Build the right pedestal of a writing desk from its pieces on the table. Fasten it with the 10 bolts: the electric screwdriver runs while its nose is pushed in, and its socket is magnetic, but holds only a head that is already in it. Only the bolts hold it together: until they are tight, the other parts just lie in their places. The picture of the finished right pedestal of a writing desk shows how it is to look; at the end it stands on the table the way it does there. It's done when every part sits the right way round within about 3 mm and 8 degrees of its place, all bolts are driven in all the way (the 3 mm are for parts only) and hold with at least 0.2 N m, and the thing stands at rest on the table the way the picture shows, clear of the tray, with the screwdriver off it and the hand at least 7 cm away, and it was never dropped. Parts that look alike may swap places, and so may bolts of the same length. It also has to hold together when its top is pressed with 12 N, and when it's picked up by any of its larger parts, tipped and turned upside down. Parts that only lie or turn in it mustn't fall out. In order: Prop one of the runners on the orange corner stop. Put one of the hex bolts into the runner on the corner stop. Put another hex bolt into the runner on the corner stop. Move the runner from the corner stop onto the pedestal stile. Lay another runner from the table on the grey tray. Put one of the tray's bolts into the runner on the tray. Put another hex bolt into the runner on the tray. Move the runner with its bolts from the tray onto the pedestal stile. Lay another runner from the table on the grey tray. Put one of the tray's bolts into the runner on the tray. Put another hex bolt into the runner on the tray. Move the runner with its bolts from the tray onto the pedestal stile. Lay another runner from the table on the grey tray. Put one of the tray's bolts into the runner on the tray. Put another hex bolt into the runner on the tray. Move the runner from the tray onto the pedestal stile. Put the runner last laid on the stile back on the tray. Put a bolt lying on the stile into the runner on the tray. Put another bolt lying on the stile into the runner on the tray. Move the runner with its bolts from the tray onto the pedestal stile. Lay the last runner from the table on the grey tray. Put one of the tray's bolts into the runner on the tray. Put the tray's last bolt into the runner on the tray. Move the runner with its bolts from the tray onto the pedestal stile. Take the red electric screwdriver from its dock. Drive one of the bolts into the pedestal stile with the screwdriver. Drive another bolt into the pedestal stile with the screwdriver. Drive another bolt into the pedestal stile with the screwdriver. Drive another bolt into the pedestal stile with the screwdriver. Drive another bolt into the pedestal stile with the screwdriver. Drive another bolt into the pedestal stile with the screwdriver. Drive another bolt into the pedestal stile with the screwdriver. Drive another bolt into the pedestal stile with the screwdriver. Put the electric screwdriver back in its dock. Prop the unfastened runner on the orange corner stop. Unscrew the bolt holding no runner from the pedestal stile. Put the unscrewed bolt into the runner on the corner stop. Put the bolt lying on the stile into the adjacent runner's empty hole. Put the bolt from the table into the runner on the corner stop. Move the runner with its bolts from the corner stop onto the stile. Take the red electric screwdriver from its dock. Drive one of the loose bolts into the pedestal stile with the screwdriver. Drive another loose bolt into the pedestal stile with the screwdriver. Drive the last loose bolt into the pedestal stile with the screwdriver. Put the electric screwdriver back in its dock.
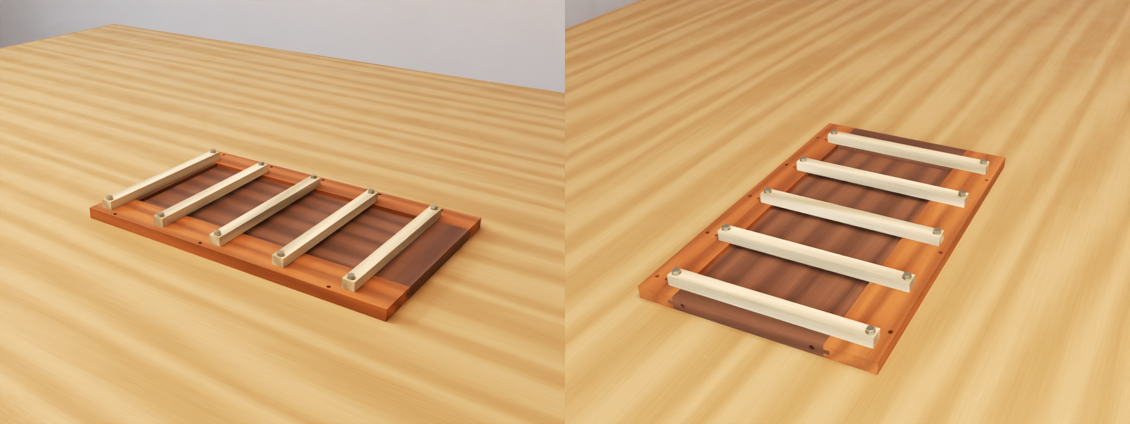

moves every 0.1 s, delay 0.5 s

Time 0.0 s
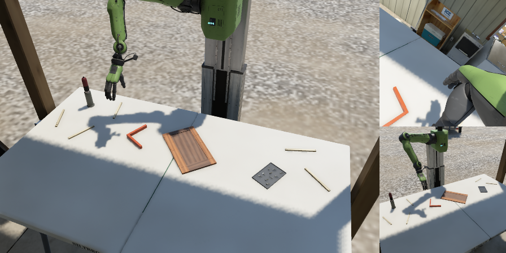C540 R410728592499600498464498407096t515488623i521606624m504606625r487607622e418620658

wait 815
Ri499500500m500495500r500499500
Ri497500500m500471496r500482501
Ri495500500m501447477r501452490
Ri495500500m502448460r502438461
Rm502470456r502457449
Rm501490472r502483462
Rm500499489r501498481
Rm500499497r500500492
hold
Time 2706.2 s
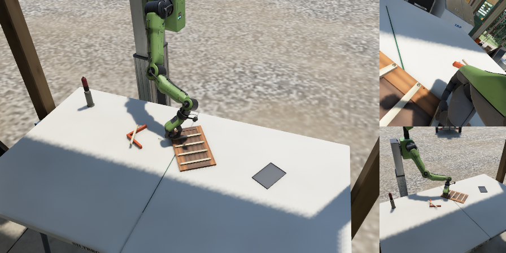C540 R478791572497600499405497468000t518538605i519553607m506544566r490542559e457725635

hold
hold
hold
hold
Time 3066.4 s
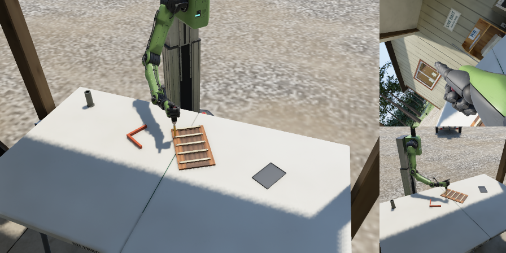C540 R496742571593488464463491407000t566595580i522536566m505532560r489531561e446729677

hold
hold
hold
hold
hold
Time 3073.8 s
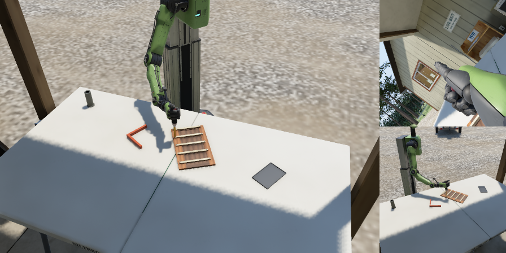C540 R497745571592490462461490408000t567595580i522535565m505532559r489531560e448730677

hold
hold
hold
hold
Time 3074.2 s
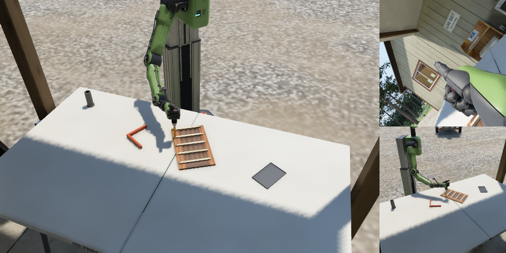C540 R496745571592489463462490408000t567595580i522535565m505532560r489531560e448730677

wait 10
R498508498
R499506501500500499500
R500503503498499499500
R502501505497498500500
R502501507496498501500
R502502508495498501500
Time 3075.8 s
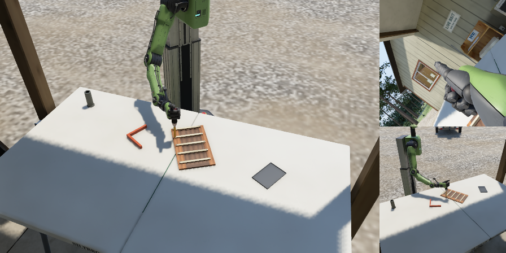C540 R497745571592490462461490408000t567595580i522535565m505532560r489530560e448730677

R503502509495498501500
R503502509495498501500
R503502509495498501500
R503502509495499502500
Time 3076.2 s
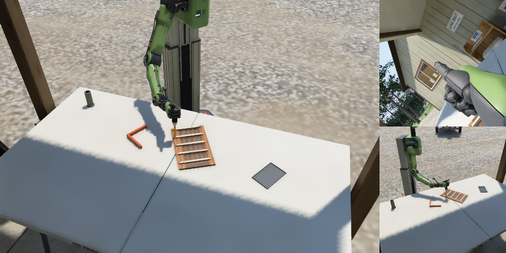C540 R498745573593490465464485408000t567595580i522535565m505532560r489530560e447730678

R503503509495499502500
R503502510495499502500
R503502509495499502500
R504502509494499502500
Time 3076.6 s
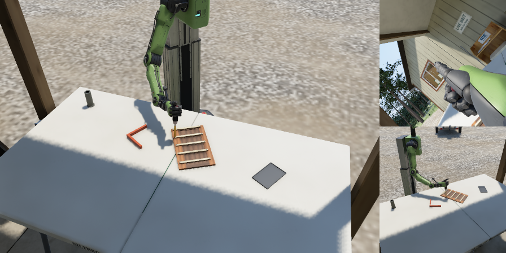C540 R499745577594489468467477409000t567595580i522535565m505532560r489530559e448731679

R504502508494500502500
R503502508495500502500r500503495
R503502508495500502500
R504502509495500502500
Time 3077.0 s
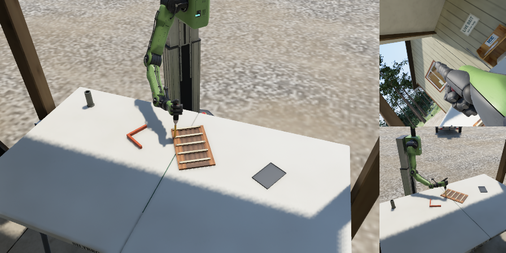C540 R500745581595490471469469410000t567595580i522535565m505532560r488530559e448731681

R504502509494500502500
R503502509494500502500
R503502508495500502500
R502500507496500502500
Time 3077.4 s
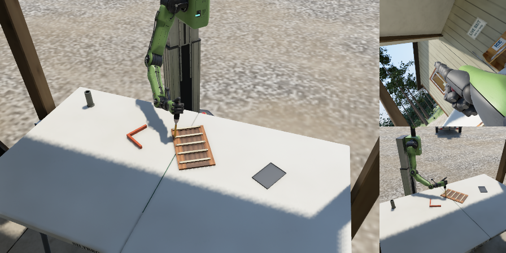C540 R502746585595490472470461413000t567595580i522535565m505532560r489530559e449732682

R501498505r500503495
R500493501500499500500
R499490497502498500500
R499491497
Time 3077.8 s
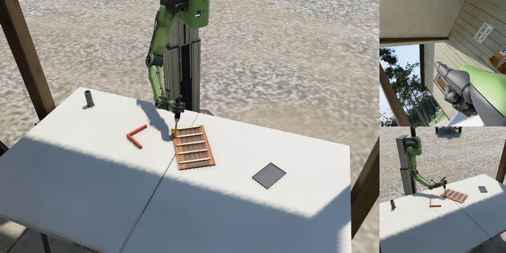C540 R503748588596491472471453417000t567595580i522535565m505532559r489530559e450733683

hold
hold
hold
hold
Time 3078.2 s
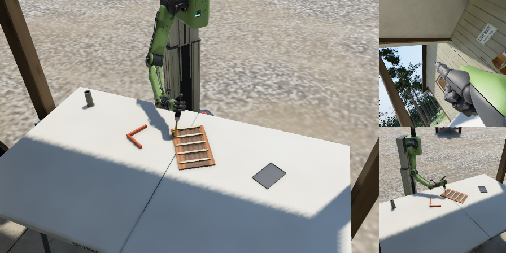C540 R503746589596491474472453416000t567595580i522535565m505531559r489530559e449733683

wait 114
R500498502
R502492505498498500500
R508486506499497499500
R521482501503498497500
R534481494508501495500
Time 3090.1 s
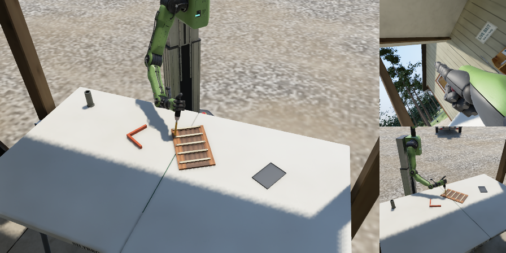C540 R503745588596491474473453416000t567595580i522535565m505531559r489530559e448733683

R542484487512503494500
R543490483515505494500
R540495481516505495500
R534500481516505496500
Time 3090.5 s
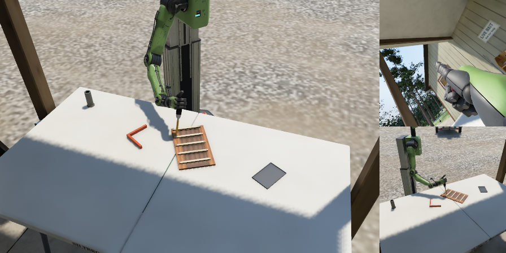C540 R508740590596488476474455415000t567595580i522535565m505531559r489530559e448733684

R526506483514504498500
R518511487510503500500
R508513493506502501500
R501511498
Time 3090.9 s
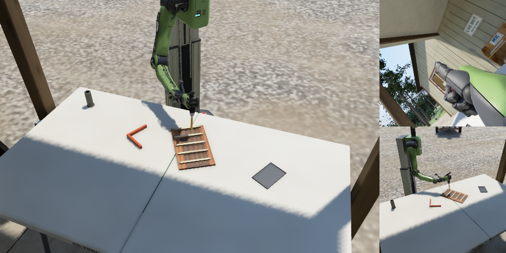C540 R525735582593485468465476410000t567595580i522535565m505531559r489530559e460737684

R499506501
R500501501
hold
hold
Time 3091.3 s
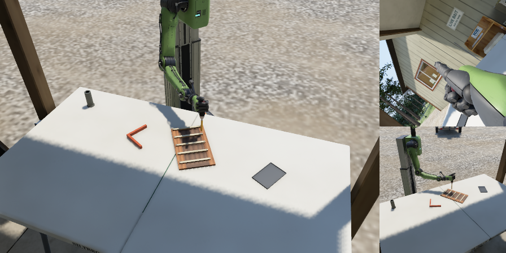C540 R533740576591488461460491409000t567595580i522535565m505531559r489530559e470737682

hold
hold
hold
hold
R500499501500500500500
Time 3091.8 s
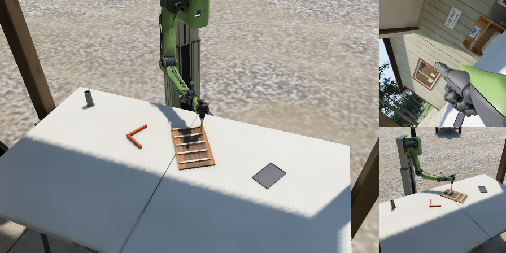C540 R533742576591489461460491409000t567595580i522535565m505531559r489530559e470737682

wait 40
R500500500
R501502500
R501503500
hold
R500500500
hold
hold
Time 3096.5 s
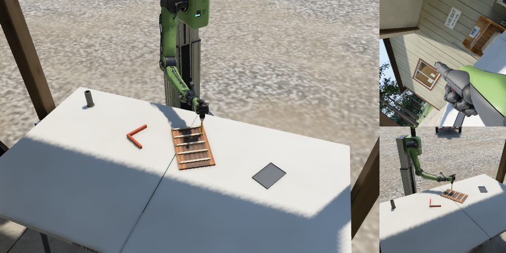C540 R533742576591488461460492409000t567595580i522535565m505531559r489530559e470737682

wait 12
R500499502
hold
hold
hold
hold
hold
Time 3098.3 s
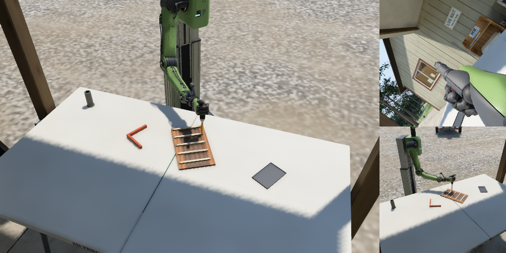C540 R533743576591488461459492409000t567595580i522535565m505531559r489530559e471737682

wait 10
R500500501
hold
R500501500
hold
R500501501
R500501501
hold
R500502500
R500501500
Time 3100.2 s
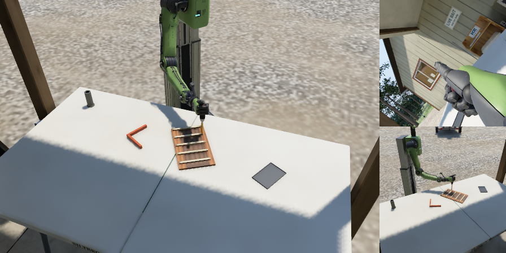C540 R533743576591488460459492409000t567595580i522535565m505531559r489530559e471737682

hold
hold
hold
hold
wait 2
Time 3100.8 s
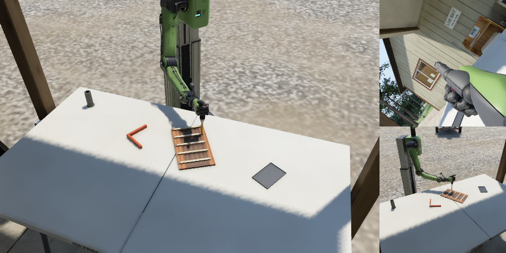C540 R533744576591489460459491409000t567595580i522535565m505531559r489530559e471737682

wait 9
R500503500
R499505500
R499505500
R499506499
R500506499
R500506499
R499506499
R499508497r499503495
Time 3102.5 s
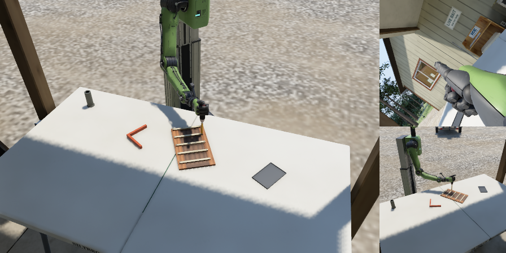C540 R533744576591489460459491409000t567595580i522535565m505531559r489530559e471737682

R500508497
R500508498
R499509498501500499500
R499509498r500503495
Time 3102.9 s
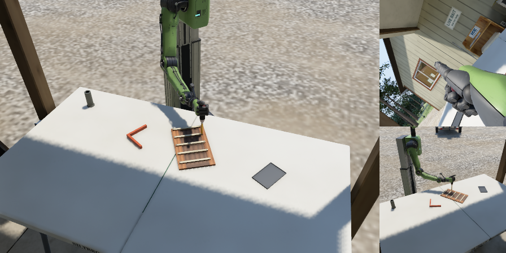C540 R533745577591488461460491409000t567595580i522534564m505531559r489530558e471737682

hold
hold
R500509498
hold
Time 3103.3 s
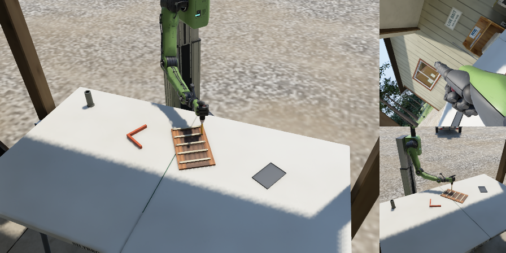C540 R533745577591489460459490409000t567595580i522534564m505531559r489530558e472737681

R499510498
hold
hold
hold
hold
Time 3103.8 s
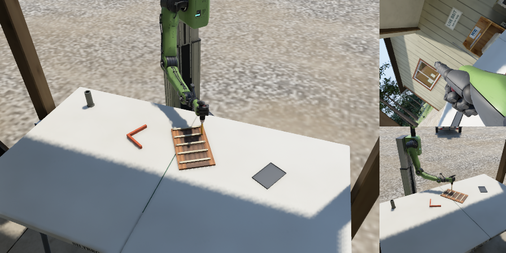C540 R534745577591489460459490409000t567595580i522534564m505531559r489530558e472737682

hold
hold
R499510497
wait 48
R498509496502500498500
R497505494504500498500
R496502491505500497500
R496501489505501497500
R496501489506501497500
R496502489506501497500
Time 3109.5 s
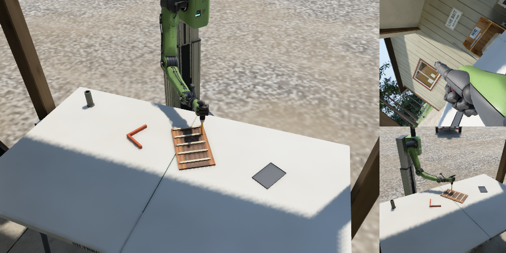C540 R534745577591489460459490409000t567595580i522534564m505531559r489530558e472737682

R496503489506501497500
R496503490506501498500
R496503491505501498500
R496503490505502498500
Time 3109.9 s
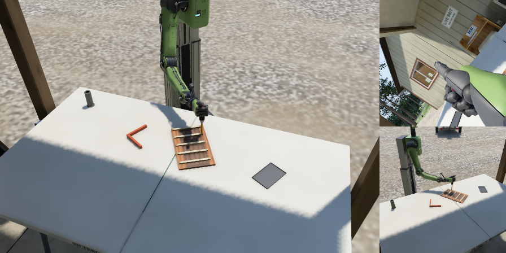C540 R532745574591489459458497409000t567595580i522534564m505531559r489530558e471737680

R497503490506502498500
R497503490506502498500
R496503491505502498500
R496504491505502498500
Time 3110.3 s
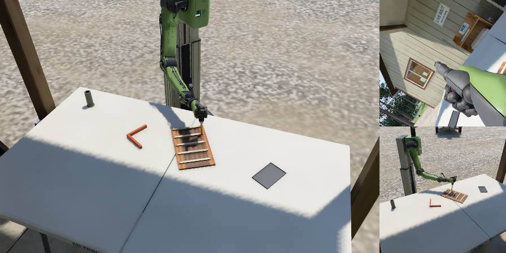C540 R531745570590490457457505410000t567595580i522534564m505531559r489530558e471736679

R496504491506502499500
R496504490506502499500
R496505490505502498500
R496505491506502498500
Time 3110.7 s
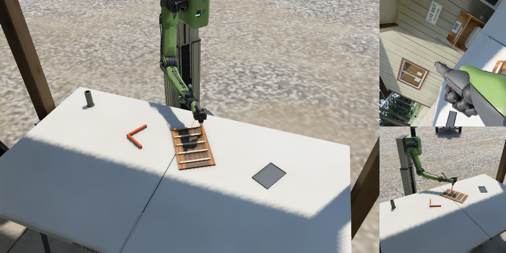C540 R529745566588491453455513412000t567595580i522534564m505531559r489530558e471735676

R496505492506502499500
R496505492505502499500
R497505492505502499500
R497506492505502499500
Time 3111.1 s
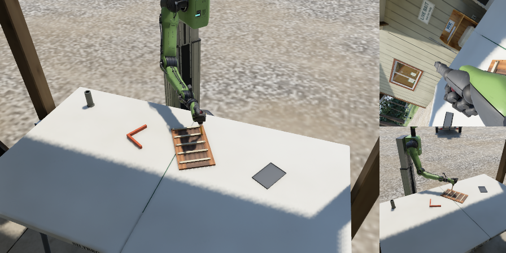C540 R528746562586493450452521415000t567595580i522534564m505531559r489530558e472733674

R497505494505502499500
R498501495
R499497498
R500493502499500500500
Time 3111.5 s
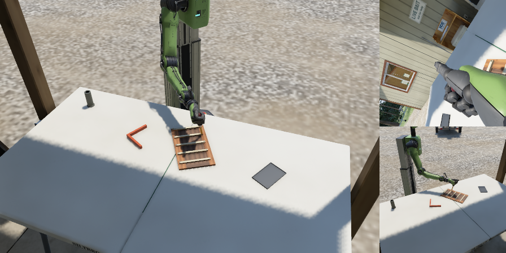C540 R526748559584495447450528418000t567595580i522534564m505531559r489530558e473732672

R501490503498499500500
R501492502
hold
hold
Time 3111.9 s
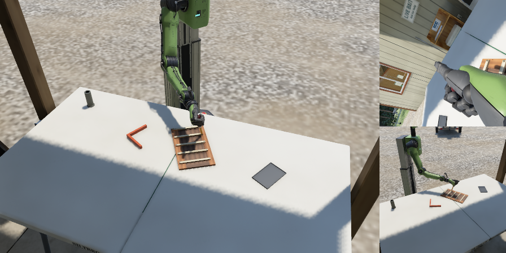C540 R526749556583497445448532421000t567595580i522534564m505531559r489530558e473732671

hold
hold
hold
hold
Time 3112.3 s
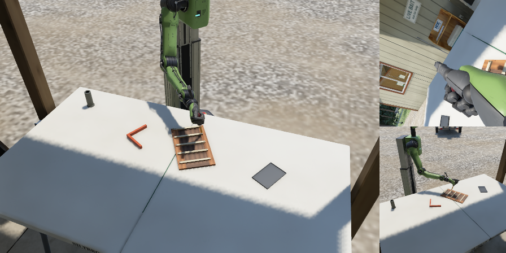C540 R526746557584496445449531420000t567595580i522534564m505531559r489530558e472732671

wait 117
R500495502499500500500
R499487505498499500500
R500481512495497500500
R503479524491495501500
R505480535488493502500
R507484542485492503500
R508490546484491504500
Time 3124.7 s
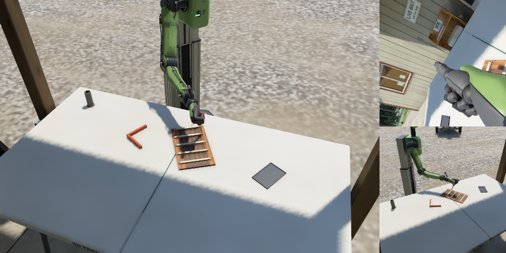C540 R526746557584495445449530419000t567595580i522534564m505531559r489530558e472732672

R508495549485492505500
R507500545487494505500
R505506536491496504500
R503511524495498503500
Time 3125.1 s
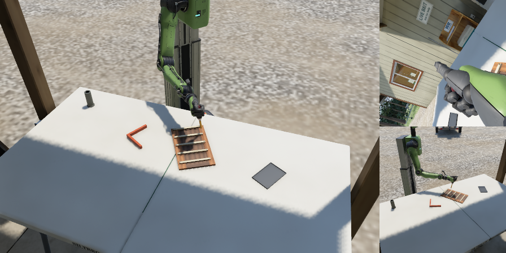C540 R527736569588489454456517412000t567595580i522534564m505531559r489530558e464736681

R500513512
R498511504
R498505501
R499501501
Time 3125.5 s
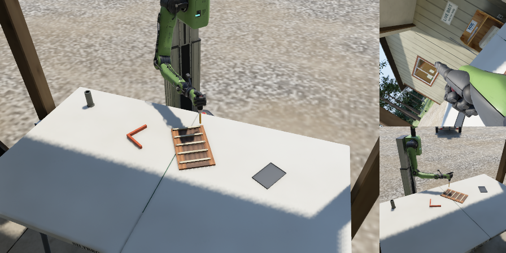C540 R531734586593487464464497407000t566595580i522534564m505531559r489530558e461739690

hold
hold
hold
hold
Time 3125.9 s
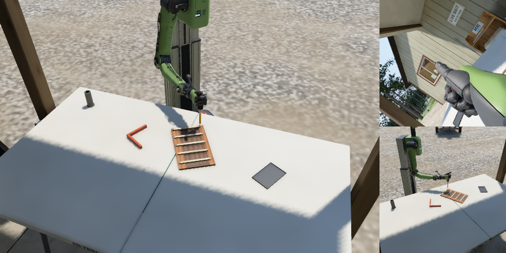C540 R531740593593488466465492407000t566595580i522534564m505531559r489530558e461740695

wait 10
R500500500
R499502500
R498503500
R499503500
R500502500500500501500
R500501501
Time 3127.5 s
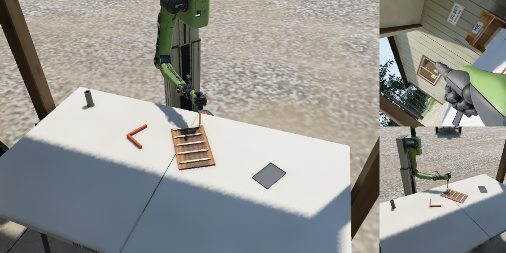C540 R531740593593488466465492407000t566595580i522534564m505531559r489530558e461740695

R499501501
R499501501
R500501500
R500502500
